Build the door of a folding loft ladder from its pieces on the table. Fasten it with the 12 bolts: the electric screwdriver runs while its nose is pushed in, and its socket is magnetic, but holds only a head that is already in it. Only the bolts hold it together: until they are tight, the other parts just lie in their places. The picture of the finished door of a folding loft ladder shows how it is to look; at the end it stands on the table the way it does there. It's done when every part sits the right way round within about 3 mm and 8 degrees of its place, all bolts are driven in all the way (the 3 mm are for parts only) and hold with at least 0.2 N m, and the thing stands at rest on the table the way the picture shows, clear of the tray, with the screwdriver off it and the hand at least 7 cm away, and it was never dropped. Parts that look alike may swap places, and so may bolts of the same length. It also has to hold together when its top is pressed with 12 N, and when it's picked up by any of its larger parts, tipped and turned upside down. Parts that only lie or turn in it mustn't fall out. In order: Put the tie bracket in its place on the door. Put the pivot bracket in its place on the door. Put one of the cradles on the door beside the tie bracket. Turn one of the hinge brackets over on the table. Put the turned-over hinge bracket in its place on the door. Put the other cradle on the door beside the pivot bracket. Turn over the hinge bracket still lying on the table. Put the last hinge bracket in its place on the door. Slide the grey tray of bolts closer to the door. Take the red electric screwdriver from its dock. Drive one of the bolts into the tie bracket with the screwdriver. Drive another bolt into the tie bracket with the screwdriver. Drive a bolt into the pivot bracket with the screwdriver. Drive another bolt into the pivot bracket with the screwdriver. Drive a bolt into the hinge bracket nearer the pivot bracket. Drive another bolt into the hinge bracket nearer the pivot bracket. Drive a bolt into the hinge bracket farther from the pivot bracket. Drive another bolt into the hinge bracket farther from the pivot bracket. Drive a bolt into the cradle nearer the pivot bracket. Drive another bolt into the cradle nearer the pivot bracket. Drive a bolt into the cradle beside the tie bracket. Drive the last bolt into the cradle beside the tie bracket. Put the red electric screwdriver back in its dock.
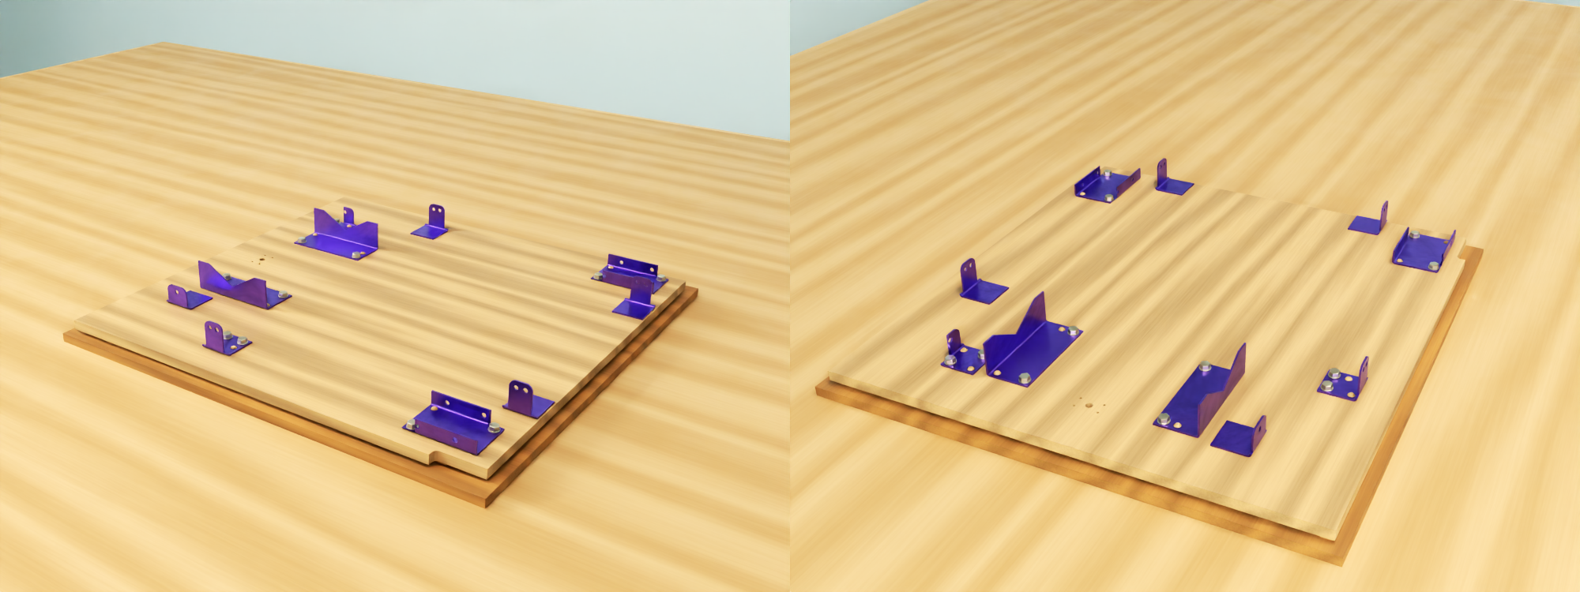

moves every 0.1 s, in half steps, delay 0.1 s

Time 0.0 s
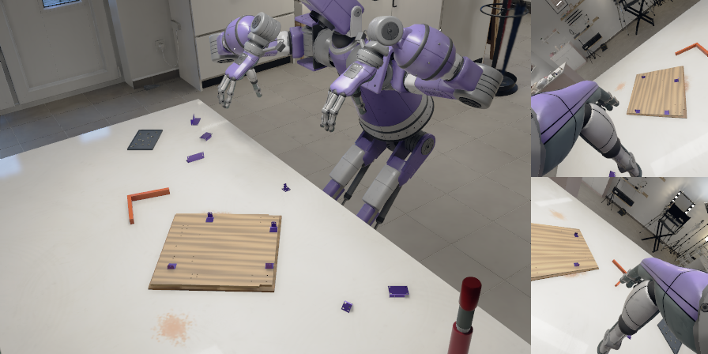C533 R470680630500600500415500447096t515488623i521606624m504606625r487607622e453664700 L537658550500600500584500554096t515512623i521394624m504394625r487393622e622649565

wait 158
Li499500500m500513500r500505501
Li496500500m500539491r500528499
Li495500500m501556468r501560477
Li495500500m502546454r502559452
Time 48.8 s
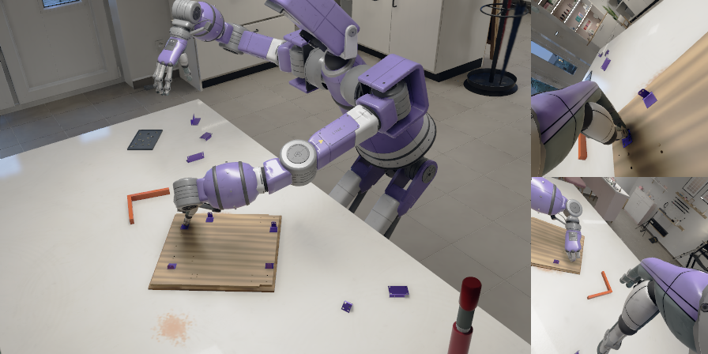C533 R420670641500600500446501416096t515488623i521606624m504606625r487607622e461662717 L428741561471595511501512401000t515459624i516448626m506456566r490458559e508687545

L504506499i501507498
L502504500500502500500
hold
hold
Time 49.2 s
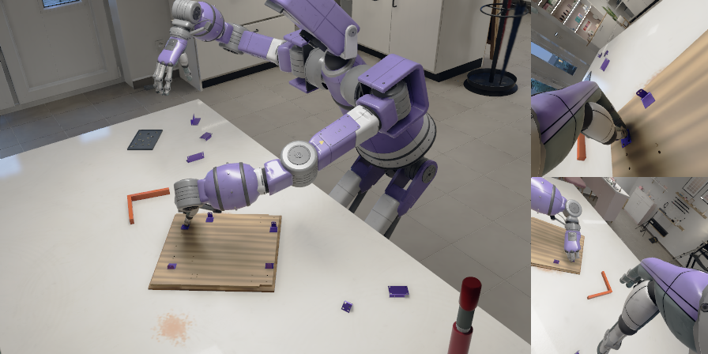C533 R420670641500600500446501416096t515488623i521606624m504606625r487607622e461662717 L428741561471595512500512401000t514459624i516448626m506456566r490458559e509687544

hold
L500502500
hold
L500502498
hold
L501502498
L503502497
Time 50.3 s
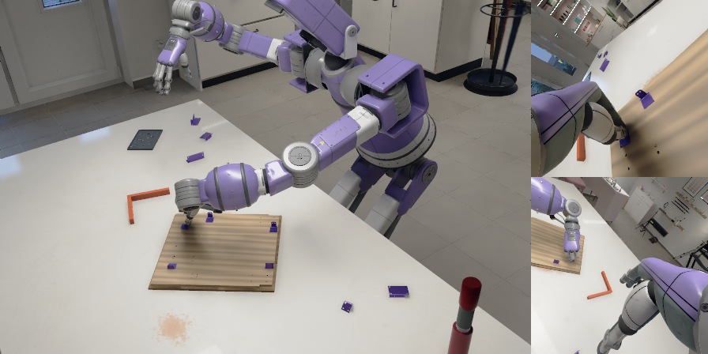C533 R420670641500600500446501416096t515488623i521606624m504606625r487607622e461662717 L429741561471595512500512401000t514459624i516447626m506456566r490458559e510688543

hold
L497502503
L494502499
L495502497
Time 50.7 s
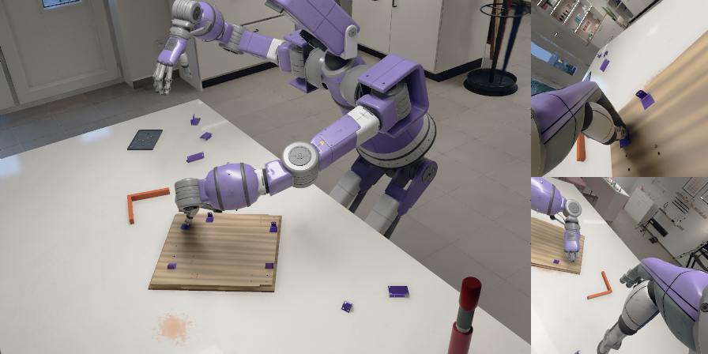C533 R420670641500600500446501416096t515488623i521606624m504606625r487607622e461662716 L429741561471595512500512401000t514459624i516448626m506456566r490458559e509687544

L499502494
Lt501495499
L502500500t500497499i501504498
L502500501
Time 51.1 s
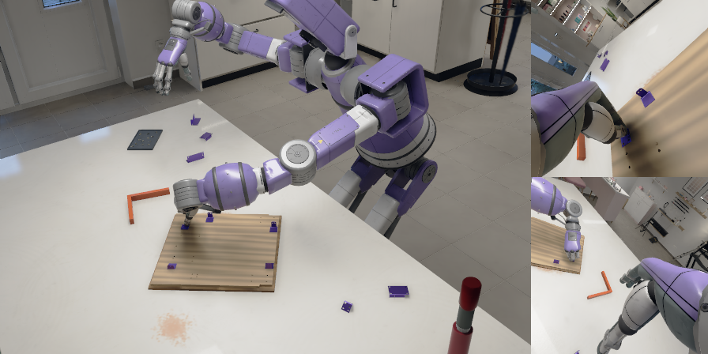C533 R420670641500600500446501416096t515488623i521606624m504606625r487607622e461662717 L428741561471595512500512401000t515456623i517450625m506456566r490458559e508687545

Li501505498
hold
Lt501497499
hold
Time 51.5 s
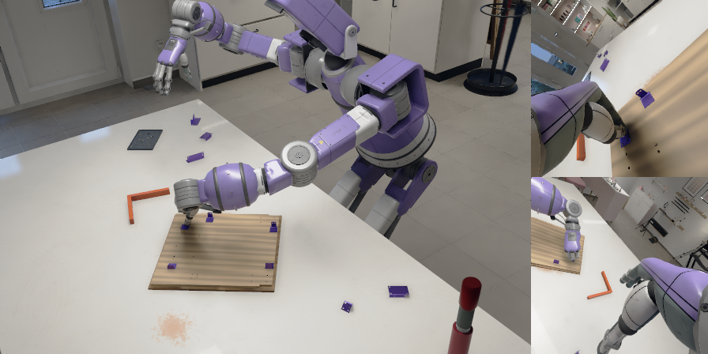C533 R420670641500600500446501416096t515488623i521606624m504606625r487607622e461662716 L428741561471595512500512401000t515456623i517450625m506456566r490458559e509687544

hold
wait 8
Lt501498499i500503499
Lt500499500i500501500
Lt500501500i500499500
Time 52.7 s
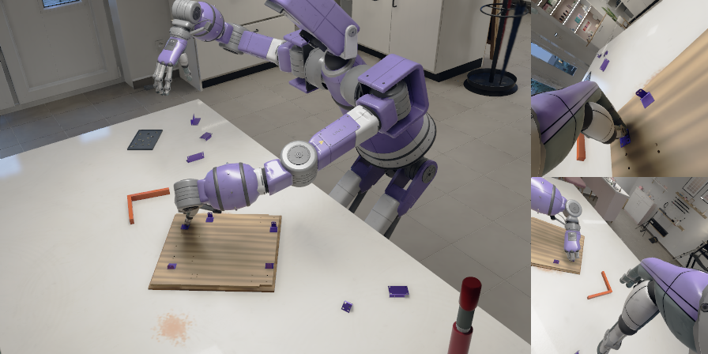C533 R420670641500600500446501416096t515488623i521606624m504606625r487607622e461662717 L428741561471595512500512401000t515456623i517450625m506456566r490458559e509687544

Lt500501500i500499500
Lt500502500i500498500
Lt500503500i500497500
Lt500507500i499494500m500500501r500500501
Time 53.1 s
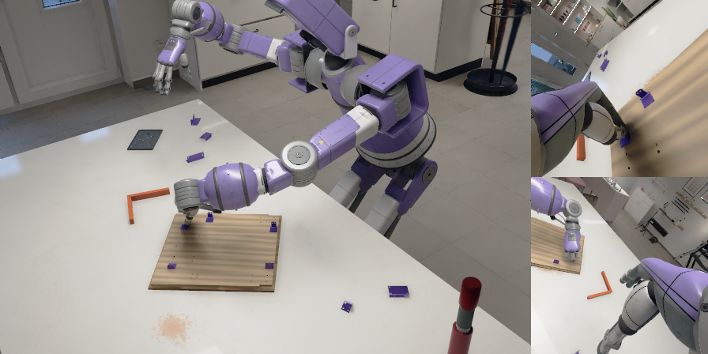C533 R420670641500600500446501416096t515488623i521606624m504606625r487607622e461662717 L428741561471595512500512401000t514457623i517448625m506456566r490458559e509687544

Lt501511501i499492500m500500504r500501504
Lt501512501m500500505r500501505
Lt501511501m500500505r500501505
Lt501509501m500501503
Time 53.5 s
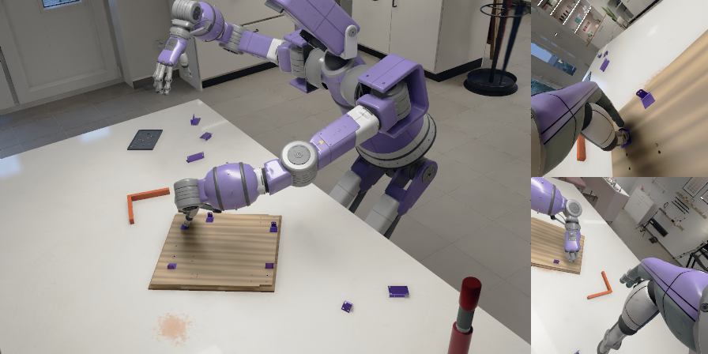C533 R420670641500600500446501416096t515488623i521606624m504606625r487607622e461662717 L428741561471595512500512401003t515466624i516440625m506456571r490459563e509687544

L500496500t500504501i499499500m500500502
L502486500m500500502r500500501
L502466500i500499500
L502450500t500497500
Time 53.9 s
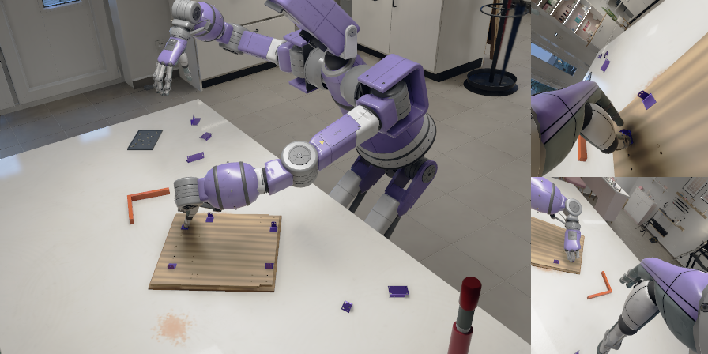C533 R420670641500600500446501416096t515488623i521606624m504606625r487607622e461662717 L429739561471595512500512401009t515472625i515439625m506457574r490460566e509687543

L500450500t500496500e506476480
L500460500
L500476500t500498500
hold
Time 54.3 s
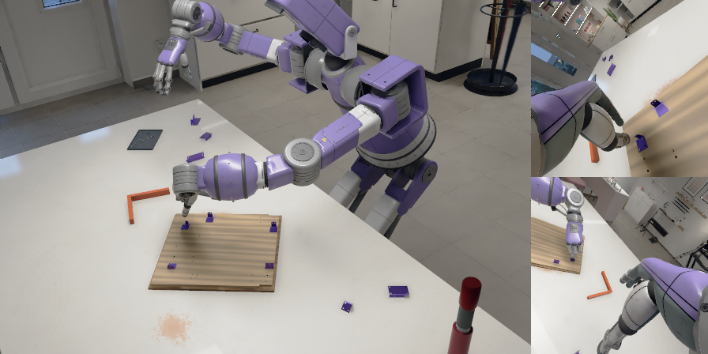C533 R420670641500600500446501416096t515488623i521606624m504606625r487607622e461662716 L429730561471595512500512401006t515469625i516439625m506457574r490460566e511683539

hold
hold
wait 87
L502500500t500503500i499496500
L508498492501496498500t500509500i499491500
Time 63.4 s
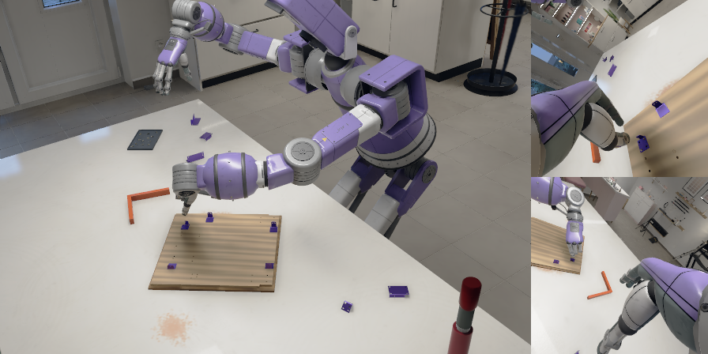C533 R420670641500600500446501416096t515488623i521606624m504606625r487607622e461662716 L429729561471595512500512401005t515468625i516439625m506457574r490460566e511683539

L521496483501494498500t500514500i500486500
L540492468501490496500t500517500i500483500
L558490456503486493500t500518499i500482500
L571486444504482493500t500519500i500482500
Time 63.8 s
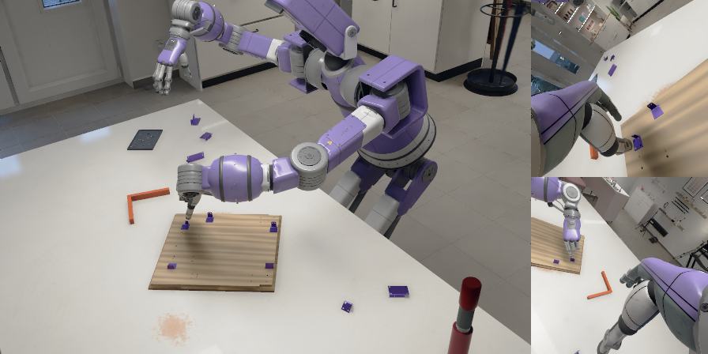C533 R420670641500600500446501416096t515488623i521606624m504606625r487607622e461662716 L433728557473596511504512401025t515481625i515425625m506457574r490460566e516684533

L580486438504480491500t500516500i500485500e589500430
L586486435502480489500
L586490437502480489500
L587492435504480489500
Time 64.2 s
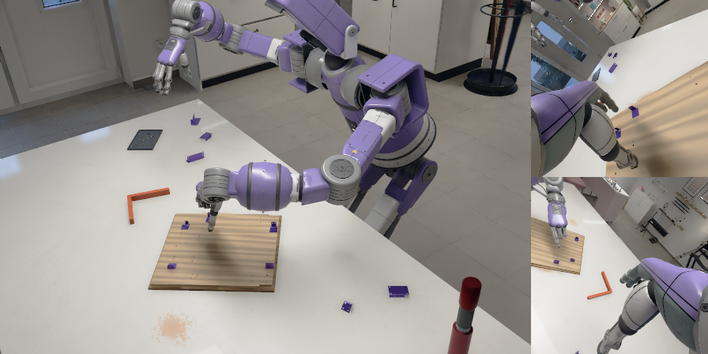C533 R420670641500600500446500416096t515488623i521606624m504606625r487607622e461662717 L449726545477597509519514403056t515501625i515405625m506457574r490460566e534685519

L587492435504480491500
L589494432502478491500e597486465
L589496432502478489500
L583500434502480489500
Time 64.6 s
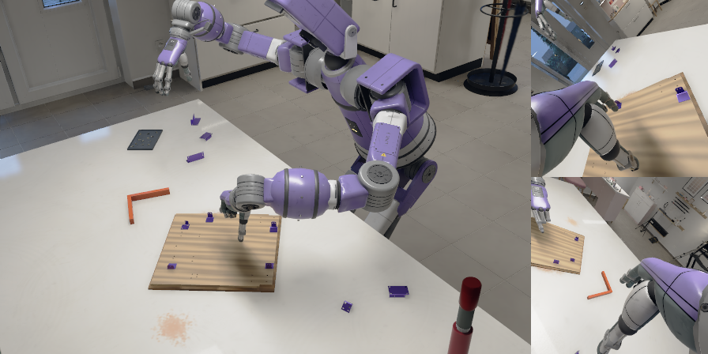C533 R420670641500600500446501416096t515488623i521606624m504606625r487607622e461662717 L468724531482598507535513407057t515503625i515404625m506457574r490460566e554684510

L583506432502480489500
L583506432500478492500
L583504434500478492500e579478494
L581506434500480492500
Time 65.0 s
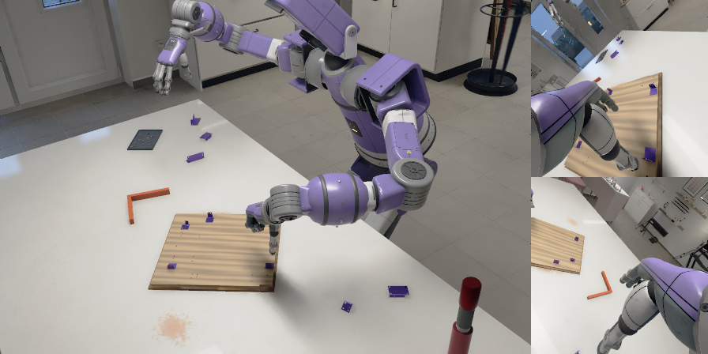C533 R420670641500600500446501416096t515488623i521606624m504606625r487607622e461662717 L486725517487599505550511414057t515503625i515404625m506457574r490460566e572681508

L585510431500480490500
L585514433498480490500
L583516434498478492500
L585518433498478492500
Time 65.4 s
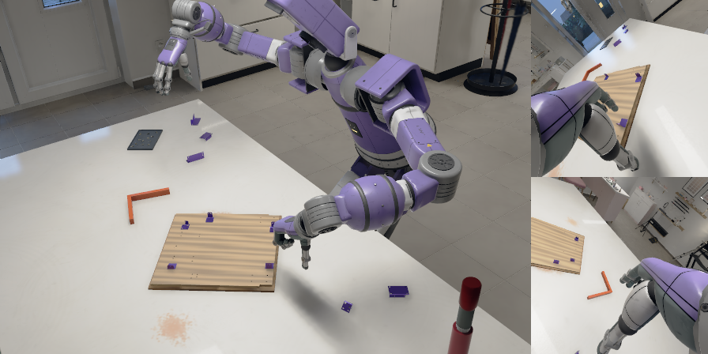C533 R420670641500600500446501416096t515488623i521606624m504606625r487607622e461662716 L504727503493600503562507422057t515503625i515404625m506457574r490460566e587677508

L584520435498478492500
L573518444498482492500
L562514451499484494500
L543510465499490496500
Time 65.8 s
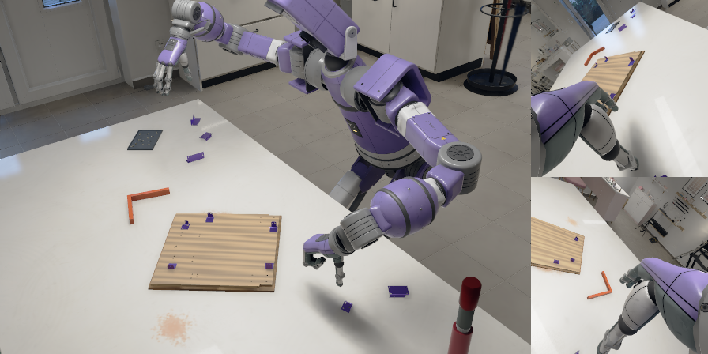C533 R420670641500600500446501416096t515488623i521606624m504606625r487607622e461662716 L522730490497600501574503433057t515503625i515404625m506457574r490460566e598673511

L528506479499494496500
L516504490
hold
L500500500
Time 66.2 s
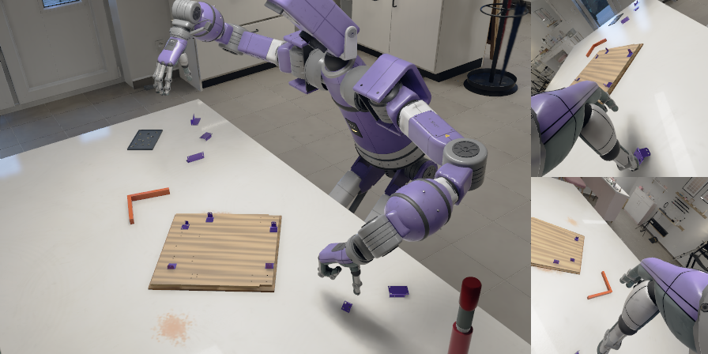C533 R420670641500600500446501416096t515488623i521606624m504606625r487607622e461662716 L529732485500600501578501437057t515503625i515404625m506457574r490460566e601672511

hold
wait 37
L500502500
L500510500500498500500
L500524498
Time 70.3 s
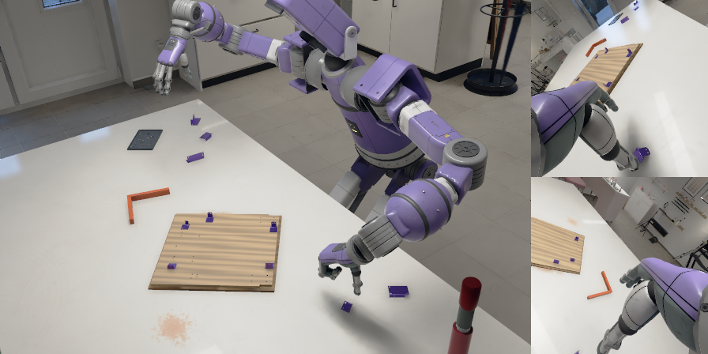C533 R420670641500600500446501416096t515488623i521606624m504606625r487607622e461662716 L529732485500600501578501437057t515503625i515404625m506457574r490460566e601672511

L501538498
L501548498498498500500e491506498
L501546498
L500536498
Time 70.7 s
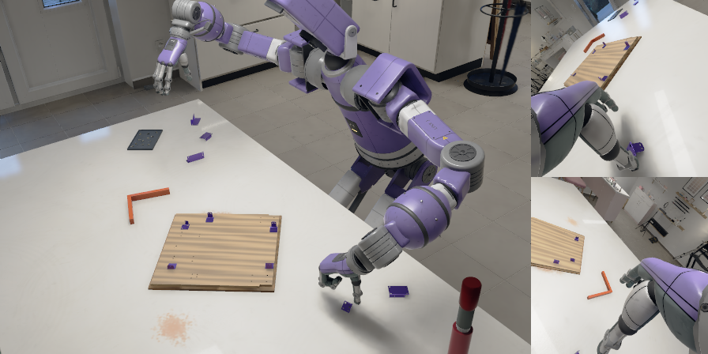C533 R420670641500600500446501416096t515488623i521606624m504606625r487607622e461662716 L529740484500600500579501438057t515503625i515404625m506457574r490460566e600674511

L498526500
L496516501
L493506506
L490498509
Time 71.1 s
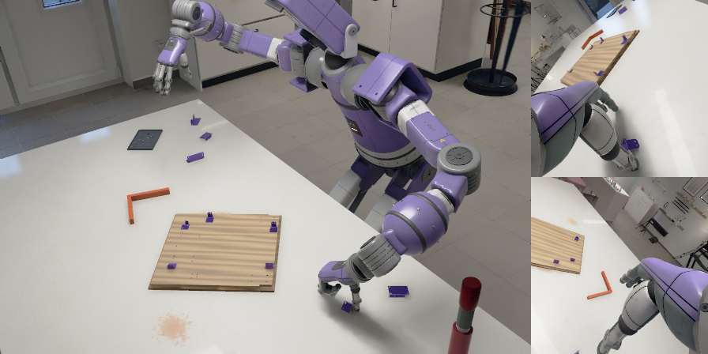C533 R420670641500600500446501416096t515488623i521606624m504606625r487607622e461661717 L528745484500600500579500438057t515503625i515404625m506457574r490460566e598675511

L486492511
L486490511
L484490512
L484492512
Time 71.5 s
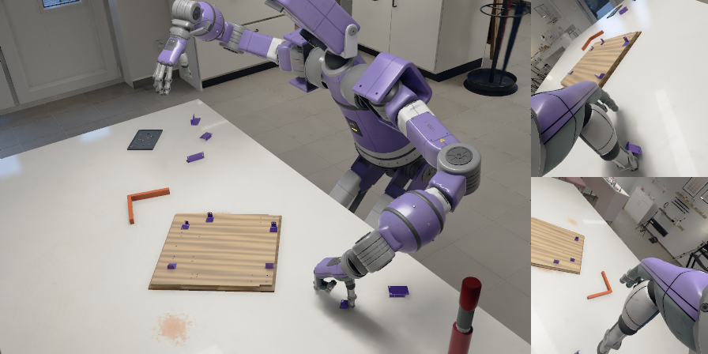C533 R420670641500600500446501416096t515488623i521606624m504606625r487607622e461661717 L526744486500600500579500438057t515503625i515404625m506457574r490460566e598675511

L484496512
L484498512
L484498512
L486496511
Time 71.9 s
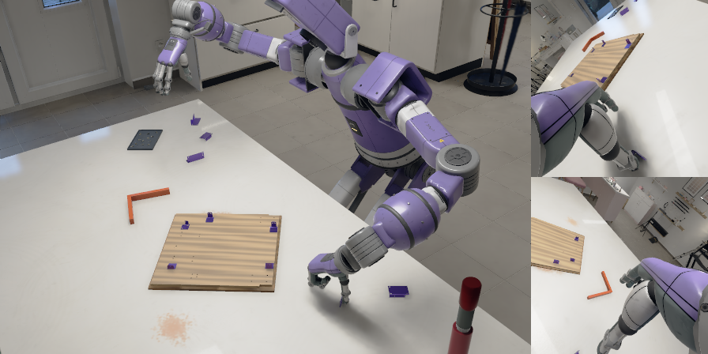C533 R420670641500600500446501416096t515488623i521606624m504606625r487607622e461661717 L522743489500600500579500438057t515503625i515404625m506457574r490460566e597675511

L486494511
L486488511
L489472507
L494458501
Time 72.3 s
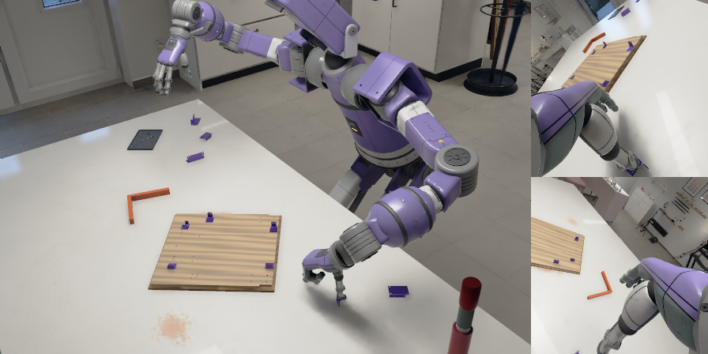C533 R420670641500600500446501416096t515488623i521606624m504606625r487607622e461661717 L519741491500600500579500438057t515503625i515404625m506457574r490460566e596676511

L498458500
L500466502
L500480502
hold
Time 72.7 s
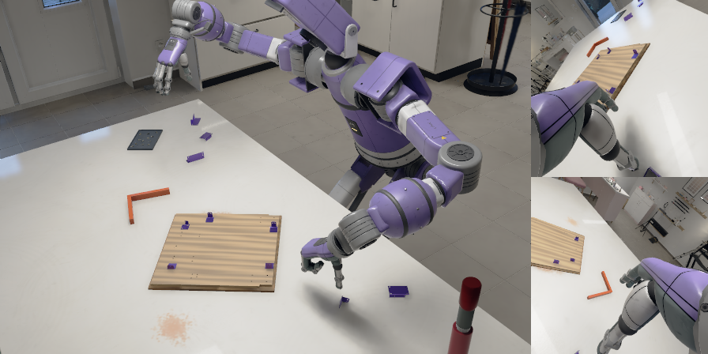C533 R420670641500600500446501416096t515488623i521606624m504606625r487607622e461661717 L519733492499600500579500438057t515503625i515404625m506457574r490460566e597673511

hold
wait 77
L502500500t500496500i500505500
L503498497
L505496497500498498500i500505500
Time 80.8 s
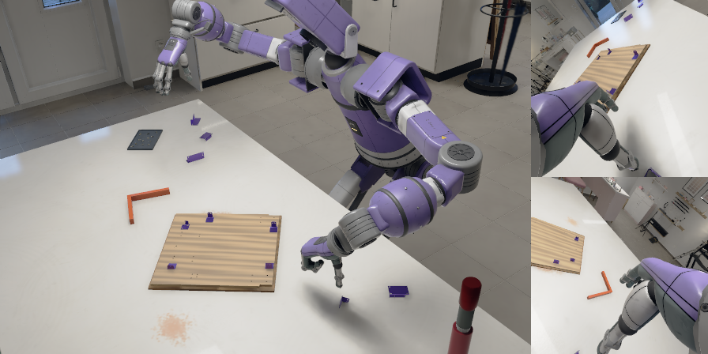C533 R420670641500600500446501416096t515488623i521606624m504606625r487607622e461661717 L519732492500600500579500438056t515502625i515405625m506457574r490460566e598673511

L509492494502496500500t500497500i500503500
L512490489502496500500i500504500
L517492486500496500500t500489500i500512500m500500498r500500498
L517492486500496500500t501480499i501520499m500500497r500500497
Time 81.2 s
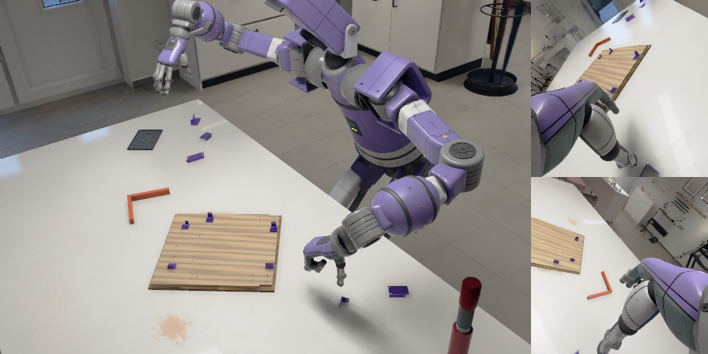C533 R420670641500600500446501416096t515488623i521606624m504606625r487607622e461661717 L521731490500600501580500440049t515497625i515411625m506457574r490460566e599672511

L516494488500496500500t500501500i500497500m500500501r500500501
L512496491500496500500m500500502r500500502
L508498492
L505498495500498500500
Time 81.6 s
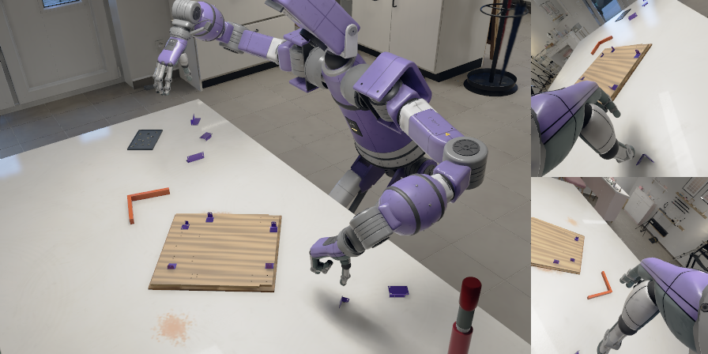C533 R420670641500600500446501416096t515488623i521606624m504606625r487607622e461661717 L524730488500600501582500442041t515492625i515415626m506457574r490460566e601671512

hold
hold
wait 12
L500502500
L502512500500504500500
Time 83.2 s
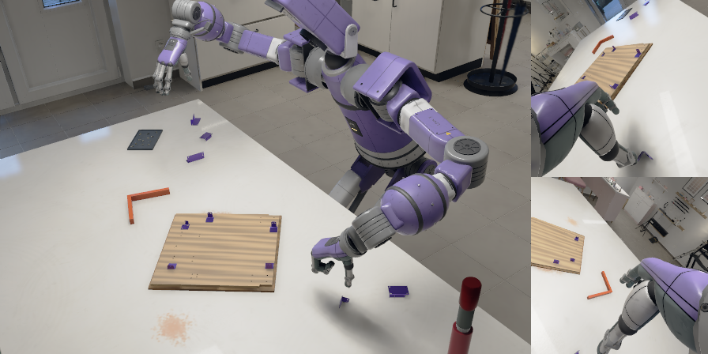C533 R420670641500600500446501416096t515488623i521606624m504606625r487607622e461661717 L525730487500600501582500443047t515496625i515411625m506457574r490459566e601671512

L502524501500508500500
L503538503500512500500
L503548503500514498500
L503548503500512498500
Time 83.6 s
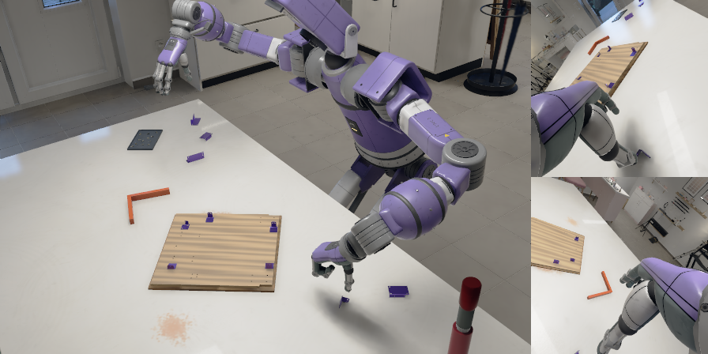C533 R420670641500600500446501416096t515488623i521606624m504606625r487607622e461661717 L525734487500600501579501439047t515496625i515411625m506457574r490459566e600672511

L500536502500508500500
L500524502e493502497
L498514500
L492506500
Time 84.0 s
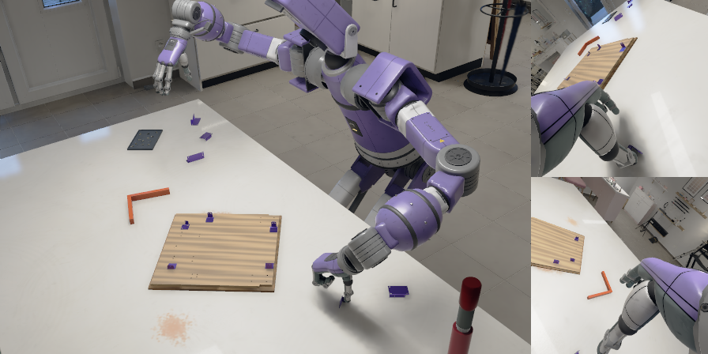C533 R420670641500600501446501416096t515488623i521606624m504606625r487607622e461662717 L525742488500600501575500434047t515496625i515411625m506457574r490459566e597675511

L486502503
L482500504
L481500505
L481498505
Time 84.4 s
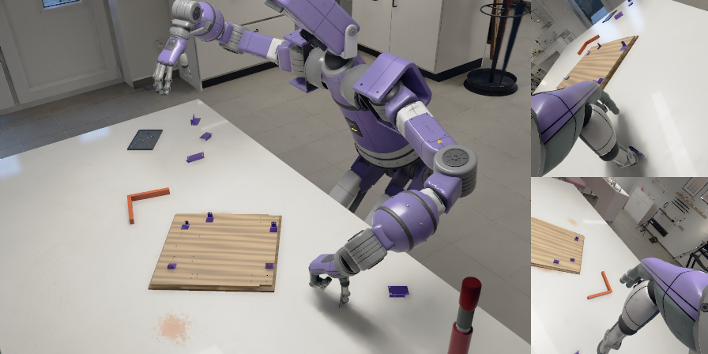C533 R420670641500600500446501416096t515488623i521606624m504606625r487607622e461662717 L523743488500600501575500434047t515496625i515411625m506457574r490459566e595676510

L482490504
L490474502
L494460501
L498458500
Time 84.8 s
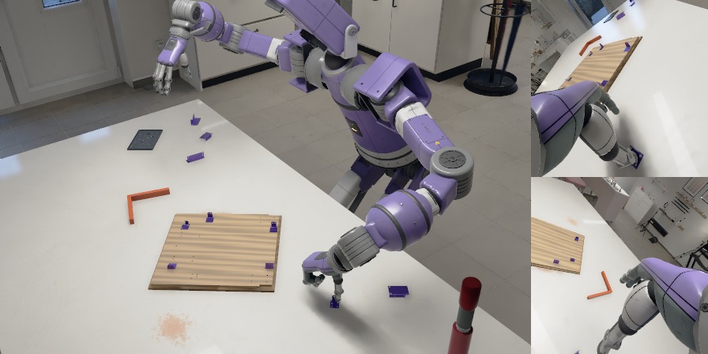C533 R420670641500600500446501416096t515488623i521606624m504606625r487607622e461662717 L519741489500600501575500434047t515496625i515411625m506457574r490459566e594676510

L500468500
L500484500
hold
hold
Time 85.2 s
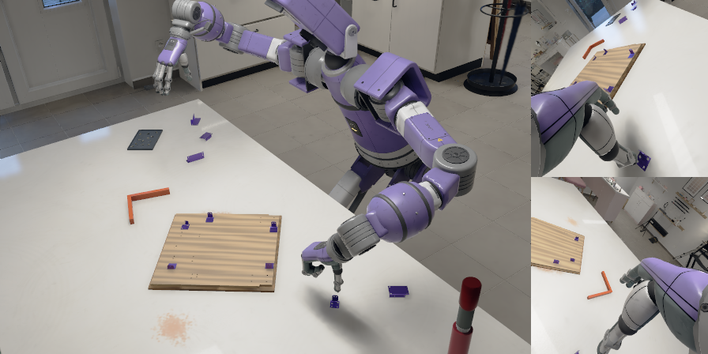C533 R420670641500600500446501416096t515488623i521606624m504606625r487607622e461662717 L519734489500600500575500434047t515496625i515411625m506457574r490459566e595674510

hold
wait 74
L500498500500506500500
L502498501500514498500e487496495
L503494503501524498500
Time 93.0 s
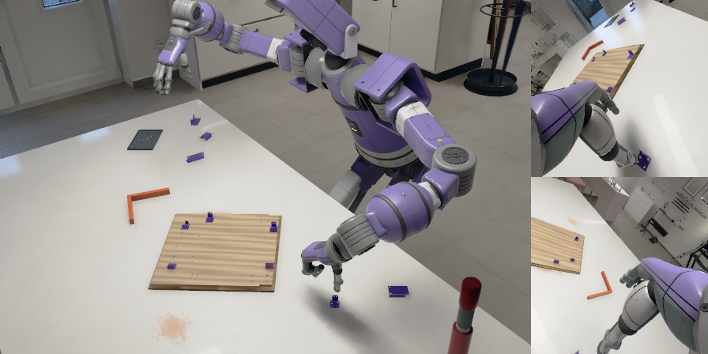C533 R420670641500600500446501416096t515488623i521606624m504606625r487607622e461662717 L519734489500600501573500432047t515496625i515411625m506457574r490459566e594675510

L503488503501534498500e471492490
L504482501502542500500e463486490
L507472496502548500500e457480490
L509460494502554500500e453472490
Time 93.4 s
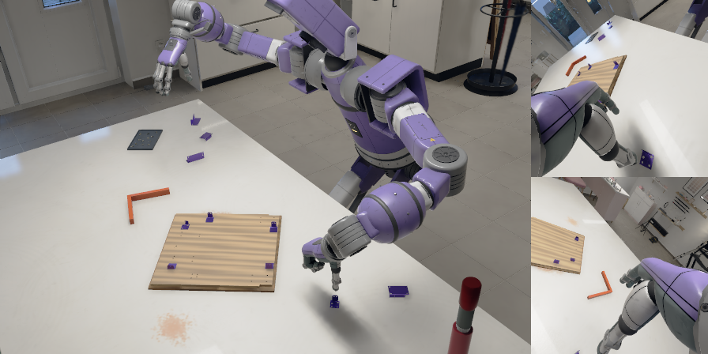C533 R420670641500600500446501416096t515488623i521606624m504606625r487607622e461662716 L520731490501600501553500415047t515496625i515411625m506457574r490459566e589673508

L512452491502554500500e451468491
Re500500500 L513440487502552500500e455460494
L515434484504548501500e458456495
L517432484504544501500e465458498
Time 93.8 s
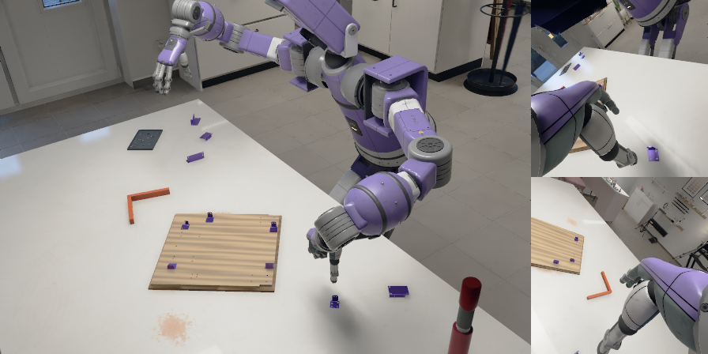C533 R420670641500600500446501416096t515488623i521606624m504606625r487607622e461661717 L523720487501600502517502402047t515496625i515411625m506457574r490459566e579666506

L515434486502536501500e471460500
Re502494501 L514446489502528500500
L510464491502518500500e484476502
Re498504499 L505482497
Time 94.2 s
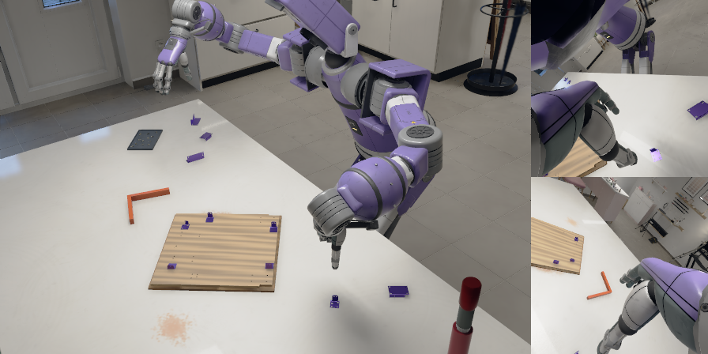C533 R420670641500600501446501416096t515488623i521606624m504606625r487607622e461661717 L526708485501600505493505400047t515496625i515411625m506457574r490459566e574658506

L502490500500502500500e498490500
Re497508497
hold
hold
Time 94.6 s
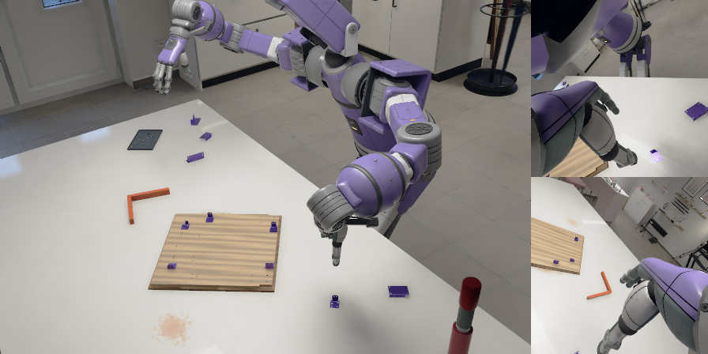C533 R420670641500600500446501416096t515488623i521606624m504606625r487607622e461661717 L526706484501600505491505400047t515496625i515411625m506457574r490459566e573657506

hold
L500504500t500496500i500505500
L500510500t500491500i500511500e498496500
Re500500500 L500518500t500490500i500512500
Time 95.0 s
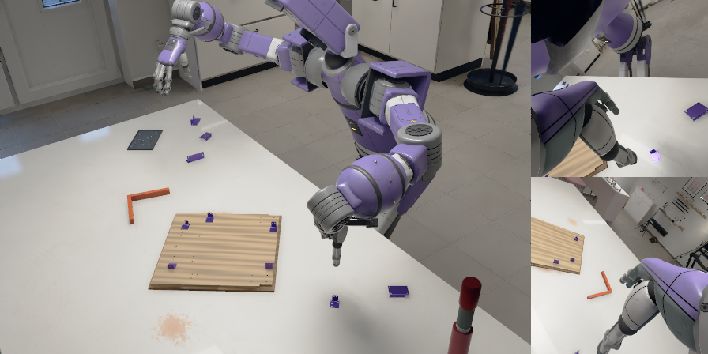C533 R420670641500600500446501416096t515488623i521606624m504606625r487607622e461662716 L526706484501600505491505400044t515494625i515414625m506457574r490459566e573657506

L500528500t500491500i500512500
L502540500t500491500i500512500e498512499
L500542498t500491500i500512500
L500548498t500491500i500506500
